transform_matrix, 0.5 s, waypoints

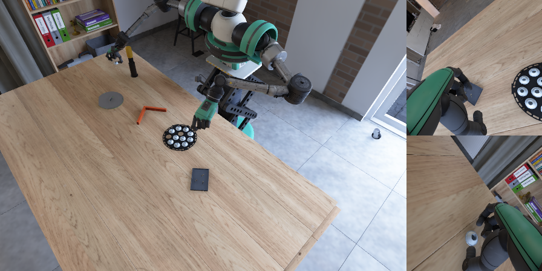R 406 -679 768, 0 0 -100, 43 -90 0, 26, tips 16 18 106, 17 75 107, 6 44 74, -10 41 66, -21 39 59. L 481 270 933, 0 1 -100, -99 -17 0, 27, tips 17 -18 107, 16 -76 107, 6 -44 74, -10 -41 66, -21 -39 60. Base. Camera 1022 848 1774, -46 -48 -75, -73 68 1
right matrix: 0.903 0.430 -0.001 0.406 0.430 -0.903 0.000 -0.679 -0.001 0.000 -1.000 0.768; gripper: 0.026; thumb: 0.016 0.018 0.106; index: 0.017 0.075 0.107; middle: 0.006 0.044 0.074; ring: -0.010 0.041 0.066; little: -0.021 0.039 0.059
left matrix: 0.171 -0.985 0.000 0.481 -0.985 -0.171 0.007 0.270 -0.007 -0.001 -1.000 0.933; gripper: 0.027; thumb: 0.017 -0.018 0.107; index: 0.016 -0.076 0.107; middle: 0.006 -0.044 0.074; ring: -0.010 -0.041 0.066; little: -0.021 -0.039 0.060
base: 0.000 0.000 0.000

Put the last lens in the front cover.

right matrix: 0.903 0.430 -0.001 0.404 0.430 -0.903 -0.001 -0.680 -0.001 0.001 -1.000 0.756; gripper: 0.027; thumb: 0.016 0.018 0.107; index: 0.016 0.076 0.107
left little: -0.021 -0.039 0.059
